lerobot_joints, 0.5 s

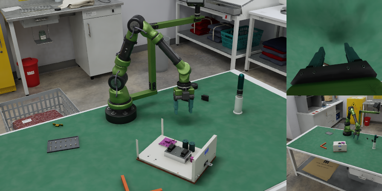R joints -51 16 -2 123 -21 49 61, 236 242 75, 8 -7 -99, 31 95 -4, 64. Camera 1417 -569 905, -79 40 -46, 47 88 -4
{"j1.pos": -51.0, "j2.pos": 15.9, "j3.pos": -1.8, "j4.pos": 122.7, "j5.pos": -20.8, "j6.pos": 48.7, "j7.pos": 60.7, "grip.pos": 68}

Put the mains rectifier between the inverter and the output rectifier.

{"j1.pos": -53.7, "j2.pos": 18.3, "j3.pos": 14.3, "j4.pos": 121.4, "j5.pos": -23.7, "j6.pos": 49.0, "j7.pos": 59.6, "grip.pos": 68}
